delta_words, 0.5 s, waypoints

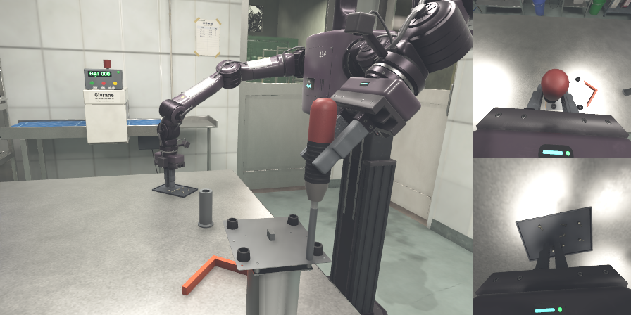R -244 419 1165, 0 100 -1, 85 -1 -53, 9. L 109 104 406, -66 74 -11, -16 0 99, 33. Base. Camera 447, 1 25 97, 100 -3 0

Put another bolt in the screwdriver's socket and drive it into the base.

R down 6 tipaway 1 open 1 L right 0 tipaway 0 close 33 B500500500
